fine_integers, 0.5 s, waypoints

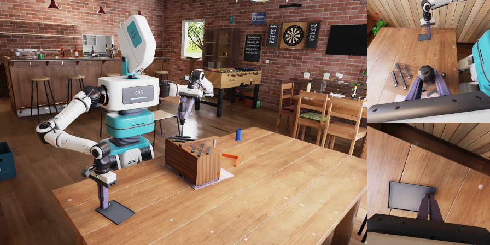R 458 -371 778, -2 -1 -100, -97 -23 2, 5. L 364 140 1075, 15 -56 -82, -97 -26 0, 34. Base. Camera 1385 -744 1457, -72 63 -30, 65 76 4
45783,-37147,77833,24464,-19429,-169,539,36447,14044,107526,21352,-16368,6810,3417,0,0,0

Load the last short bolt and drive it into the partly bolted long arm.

45806,-37127,77277,24435,-19723,-28,0,36497,14041,107588,21365,-16367,6794,2427,-2,3,0
